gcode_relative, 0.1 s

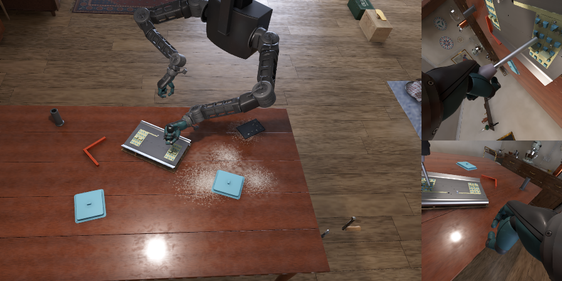R 456 -98 93, 10 26 -96, 94 -34 0, 3, tips 17 34 106, 18 61 108, 6 43 74, -10 40 66. L 728 186 169, 86 50 -9, -50 87 8, 0, tips 36 -63 103, 20 -35 71, 5 -34 71, -9 -30 65. Base. Camera 1346 840 1419, -50 -33 -80, -64 76 8

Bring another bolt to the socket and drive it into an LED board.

T1 G91 G1 X0.0 Y0.0 Z0.0 A0.0 B0.0 C0.0 S3.0
T2 G91 G1 X0.9 Y-1.1 Z-0.4
